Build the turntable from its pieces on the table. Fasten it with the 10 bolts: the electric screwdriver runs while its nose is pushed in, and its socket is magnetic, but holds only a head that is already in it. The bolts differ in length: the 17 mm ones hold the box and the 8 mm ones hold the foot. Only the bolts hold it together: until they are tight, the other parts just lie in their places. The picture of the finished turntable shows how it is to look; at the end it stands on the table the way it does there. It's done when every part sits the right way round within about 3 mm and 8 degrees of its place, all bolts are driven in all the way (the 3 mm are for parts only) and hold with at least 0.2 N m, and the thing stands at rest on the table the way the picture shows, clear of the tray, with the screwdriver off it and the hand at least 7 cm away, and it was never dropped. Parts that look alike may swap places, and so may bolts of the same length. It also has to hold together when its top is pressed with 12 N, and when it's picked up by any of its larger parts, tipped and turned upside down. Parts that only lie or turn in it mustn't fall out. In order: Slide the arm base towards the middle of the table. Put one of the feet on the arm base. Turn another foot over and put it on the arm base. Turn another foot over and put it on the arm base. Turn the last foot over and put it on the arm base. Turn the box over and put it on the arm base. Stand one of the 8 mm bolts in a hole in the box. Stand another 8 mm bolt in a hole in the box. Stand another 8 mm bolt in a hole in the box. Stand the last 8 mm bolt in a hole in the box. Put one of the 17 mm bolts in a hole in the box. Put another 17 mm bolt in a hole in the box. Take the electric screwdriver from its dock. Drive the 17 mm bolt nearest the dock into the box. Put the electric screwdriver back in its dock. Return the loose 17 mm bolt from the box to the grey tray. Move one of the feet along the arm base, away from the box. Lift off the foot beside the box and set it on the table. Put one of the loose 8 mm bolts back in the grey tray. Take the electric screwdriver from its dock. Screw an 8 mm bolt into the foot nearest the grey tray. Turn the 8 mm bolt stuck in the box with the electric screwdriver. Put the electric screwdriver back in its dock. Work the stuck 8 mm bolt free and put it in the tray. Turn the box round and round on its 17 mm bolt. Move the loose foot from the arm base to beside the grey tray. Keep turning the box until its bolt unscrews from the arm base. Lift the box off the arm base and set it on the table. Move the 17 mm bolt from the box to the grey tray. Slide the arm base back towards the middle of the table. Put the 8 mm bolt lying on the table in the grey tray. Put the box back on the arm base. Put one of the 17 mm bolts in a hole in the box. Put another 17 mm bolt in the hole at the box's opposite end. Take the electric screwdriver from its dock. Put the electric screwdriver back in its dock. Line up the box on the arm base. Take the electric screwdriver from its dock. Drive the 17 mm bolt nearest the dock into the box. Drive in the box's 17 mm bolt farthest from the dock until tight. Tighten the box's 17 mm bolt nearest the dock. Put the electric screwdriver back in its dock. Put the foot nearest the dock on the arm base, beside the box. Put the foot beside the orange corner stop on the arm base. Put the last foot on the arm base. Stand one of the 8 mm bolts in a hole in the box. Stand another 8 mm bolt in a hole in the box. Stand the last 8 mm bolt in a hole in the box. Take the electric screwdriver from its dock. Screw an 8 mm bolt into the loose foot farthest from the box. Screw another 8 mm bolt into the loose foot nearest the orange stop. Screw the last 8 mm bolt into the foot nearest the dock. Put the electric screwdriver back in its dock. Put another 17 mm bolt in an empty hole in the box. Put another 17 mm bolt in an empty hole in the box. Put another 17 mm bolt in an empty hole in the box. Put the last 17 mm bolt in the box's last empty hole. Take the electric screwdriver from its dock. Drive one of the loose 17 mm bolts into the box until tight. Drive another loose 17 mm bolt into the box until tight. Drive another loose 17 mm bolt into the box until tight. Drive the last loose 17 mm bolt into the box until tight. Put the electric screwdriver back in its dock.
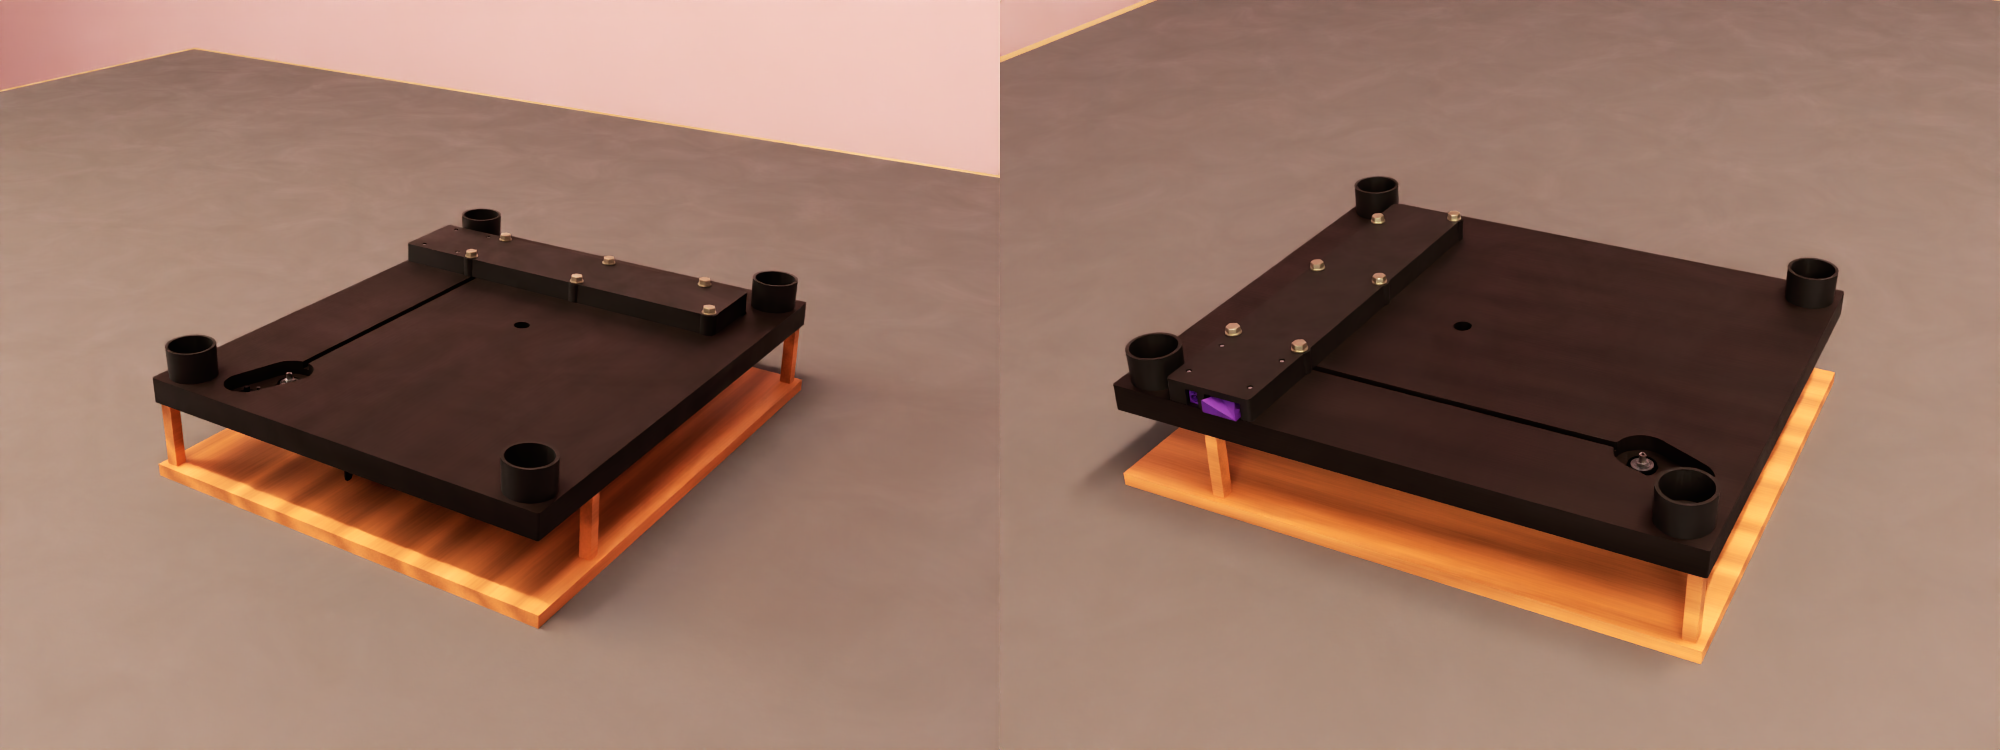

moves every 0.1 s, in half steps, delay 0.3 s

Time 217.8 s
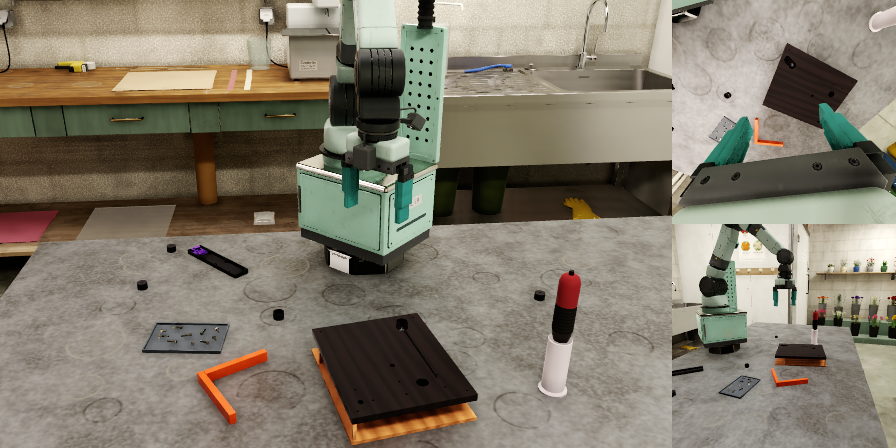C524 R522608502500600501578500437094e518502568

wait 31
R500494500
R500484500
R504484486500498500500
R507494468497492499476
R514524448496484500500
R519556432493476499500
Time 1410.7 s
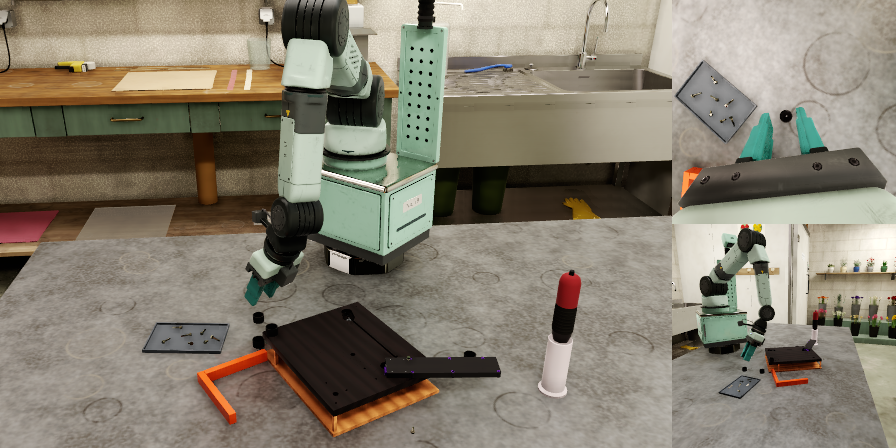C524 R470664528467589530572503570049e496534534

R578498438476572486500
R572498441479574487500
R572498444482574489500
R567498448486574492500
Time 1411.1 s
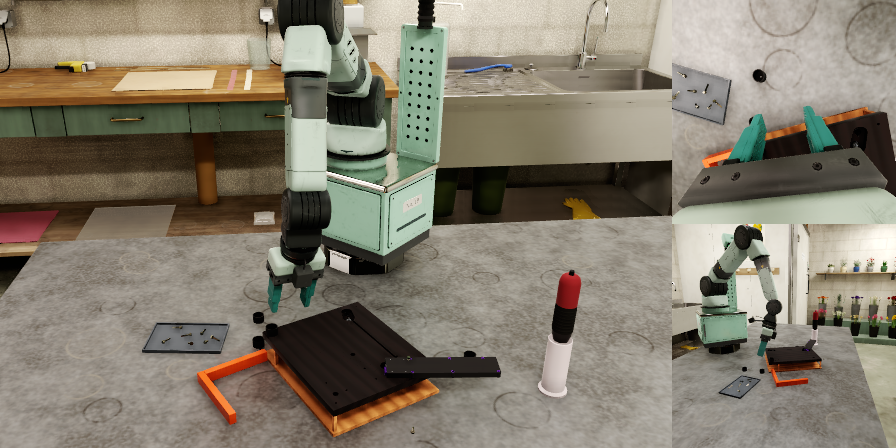C524 R488663513491597522597504522054e494532536

R569496447489576492500
R566494447492576493500
R565494448494574497500
R565496448497576499500
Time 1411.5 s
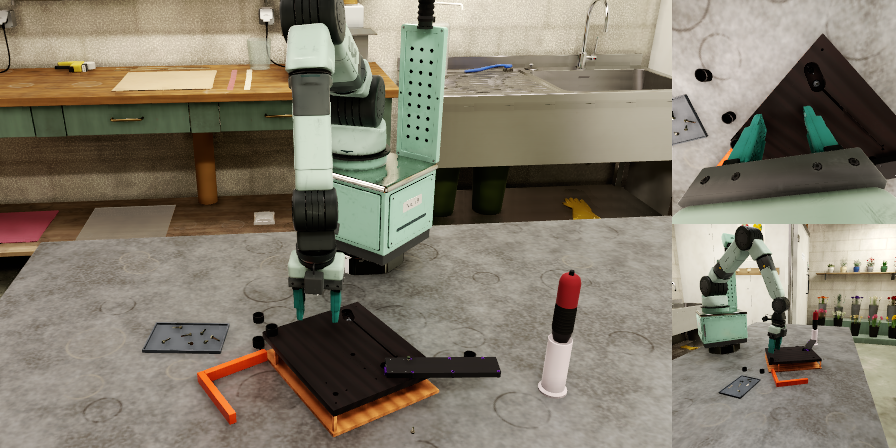C524 R502662502506599513595499469054e497533535

R565496445498576501500
R564496443497574504500
R568494441498574508500
R574494440499574510500
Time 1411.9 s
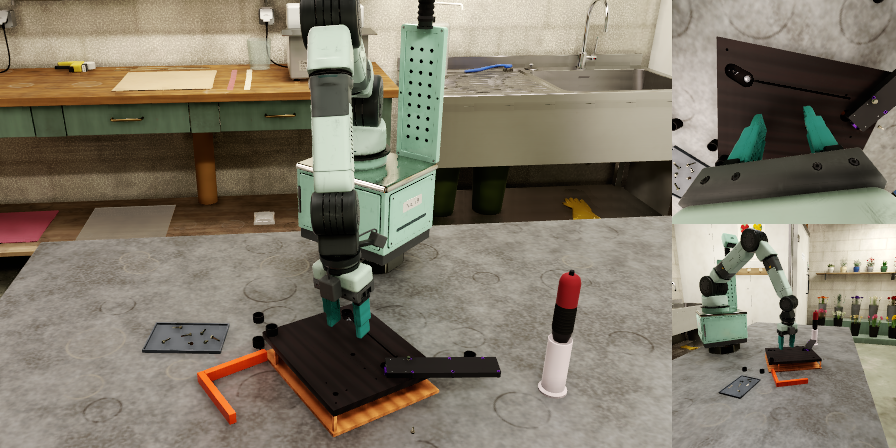C524 R514661492511599508570498429054e506534532

R575496437500570512500
R572498436498562513500
R557506450497546511500
R539518467498528508500
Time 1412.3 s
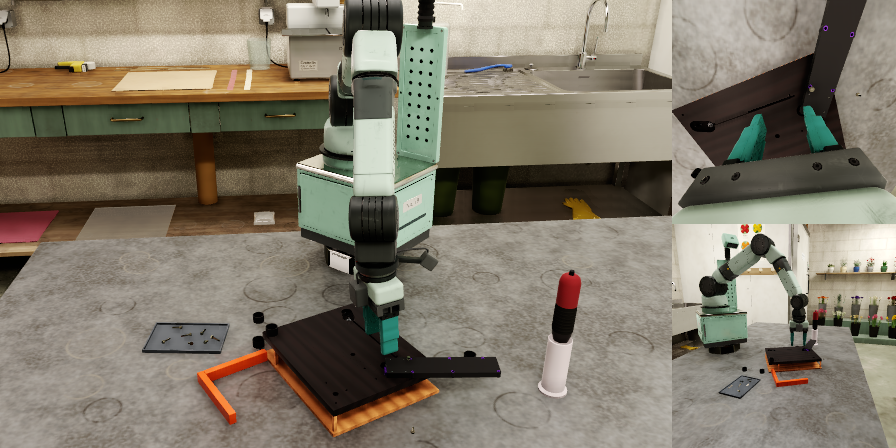C524 R529660480506600503525501403054e525538530

R518520483500514504500
hold
hold
R500500500
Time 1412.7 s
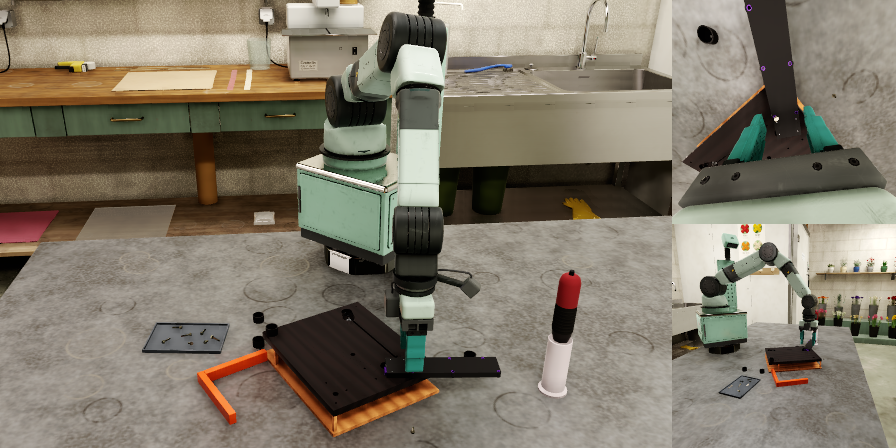C524 R537663472500600501501501400054e538545528

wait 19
R500502500500500500503
R498508501
R495514503
R495516503500500500495
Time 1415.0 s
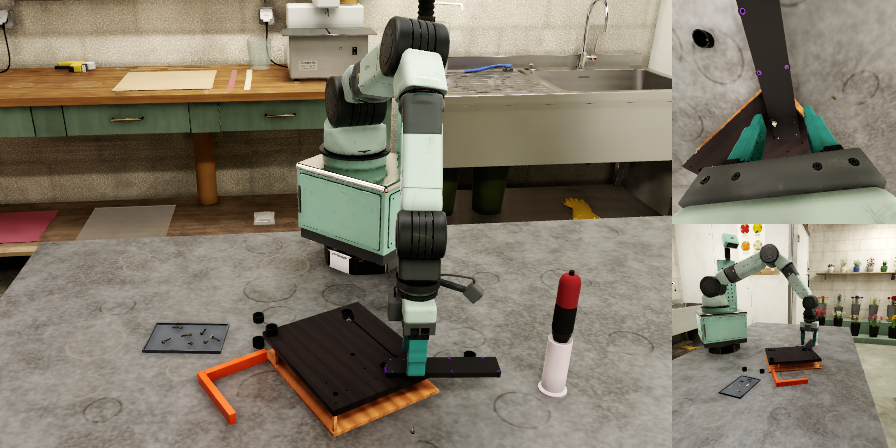C524 R537663472500600501502501400055e538545528

R497512499
R499508498
R500506500
R500504500
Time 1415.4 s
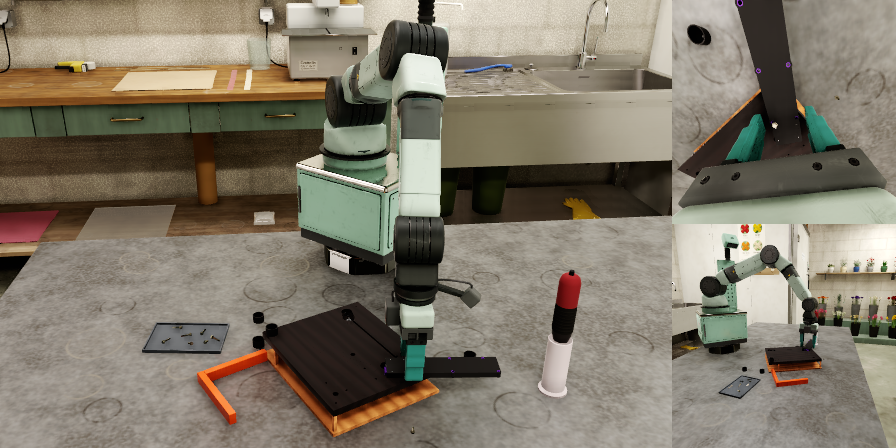C524 R537666473500600501502501400052e537547527

hold
R500500500500500500460
R498500501500500500460
R500500500500500500460
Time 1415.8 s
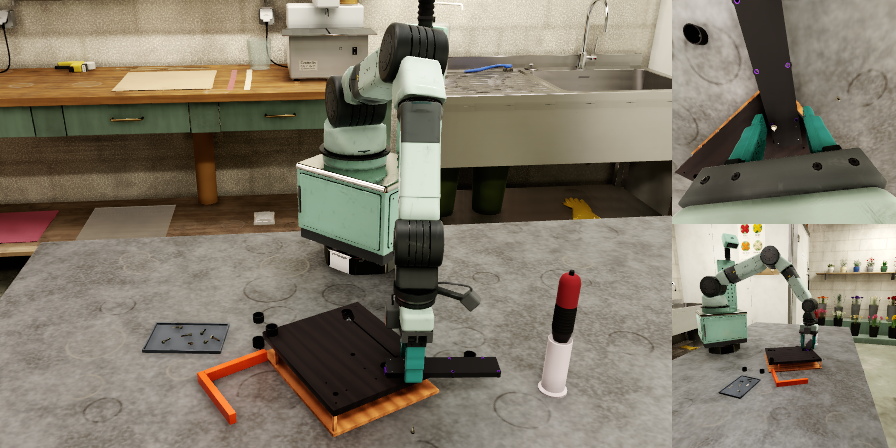C524 R537667472500600501502501400045e537547527

hold
hold
hold
hold
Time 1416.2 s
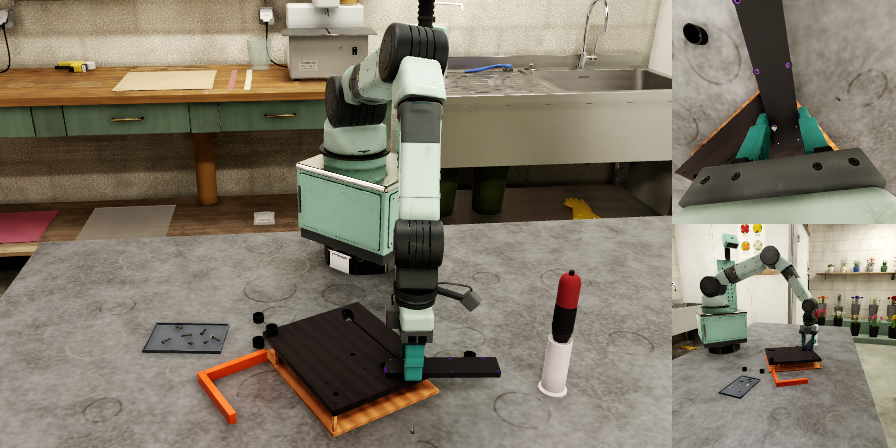C524 R537667473500600501502501400041e537547527

hold
hold
hold
hold
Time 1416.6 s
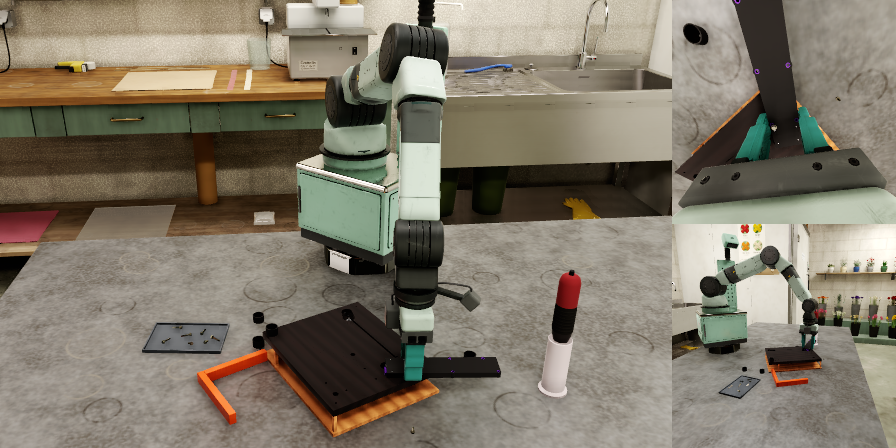C524 R537667473500600501502501400041e537547527

hold
hold
R500500500498498501500
R500500500497494499500
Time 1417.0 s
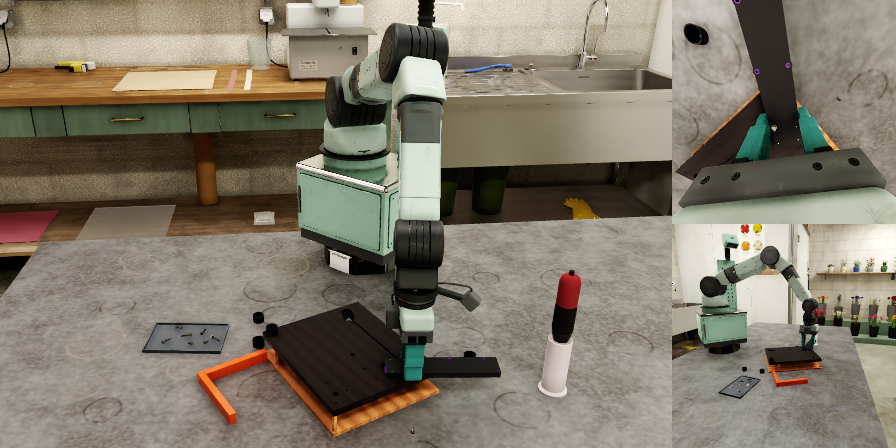C524 R537667473500600502502502400041e537548527

R500500500497488499500
R502500499497480499500
R502500499498472501500
R503500501497464499500
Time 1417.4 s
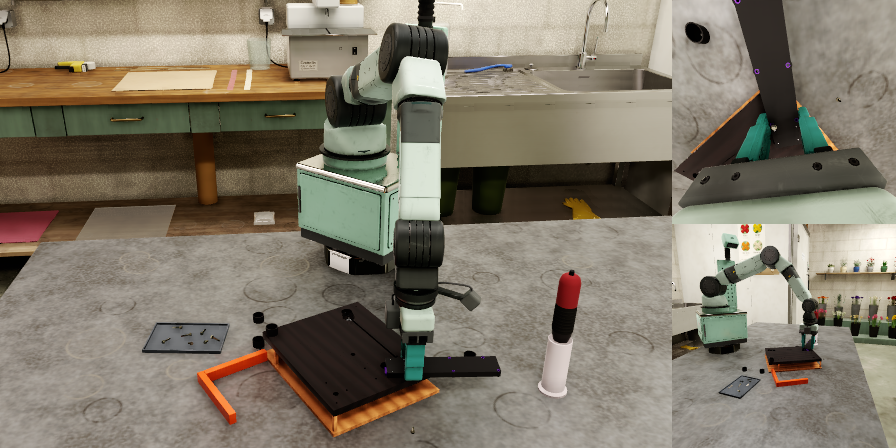C524 R537667473500600502506502400041e537547527

R503500501497460499500
R503500501497458499500
R503500501497458499500
R503500501497458499500
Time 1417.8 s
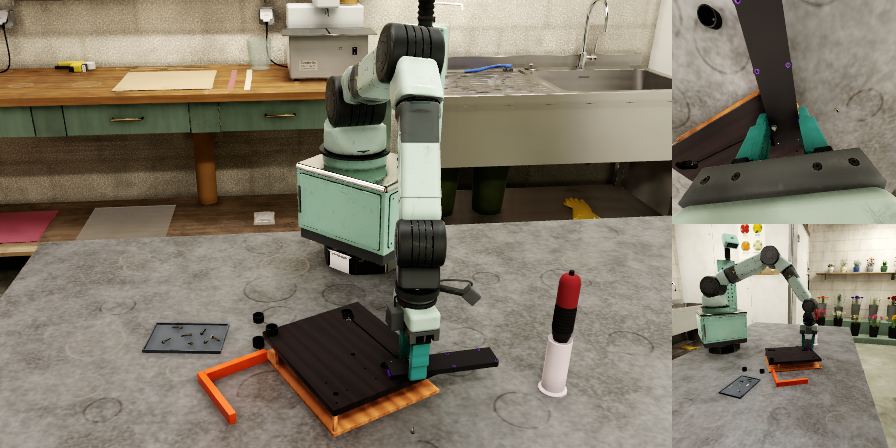C524 R538667473500600502531502405041e535547527

R503500501497460499500
R503500501497458499500
R502500503497460499500
R502500503498458497500
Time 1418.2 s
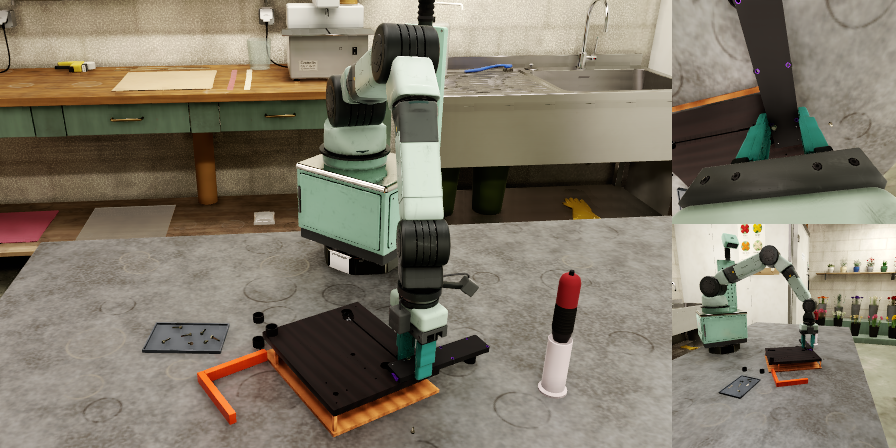C524 R538667474499600502558502418041e533547526

R502500503498458497500
R502500503499458498500
R501500502499460498500
R500500504498460497500
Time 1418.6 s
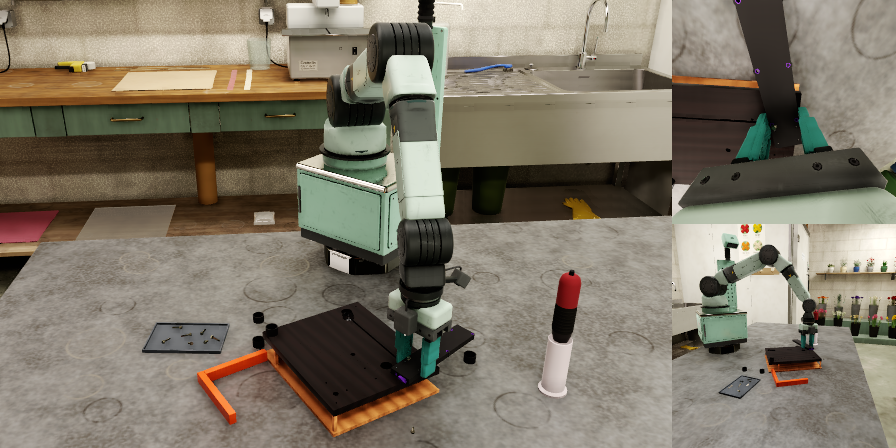C524 R539667474499600502577502436041e531546526

R500500504498460497500
R500500504499458498500e473496497
R500500504499458498500
R500500504498458497500
